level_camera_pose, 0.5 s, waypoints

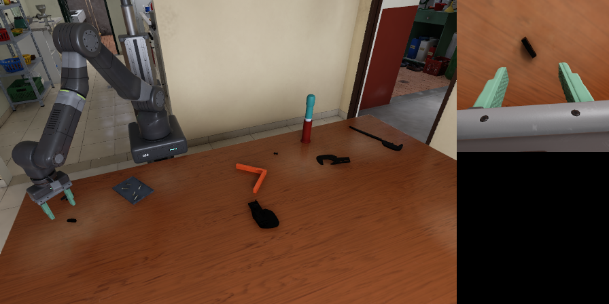R -597 645 674, 0 100 2, -55 1 -84, 64. Base. Camera 703, -2 55 84, 100 4 0
R351661419500600502445501416064 B500500500

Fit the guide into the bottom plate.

R352663419500600501421501439052
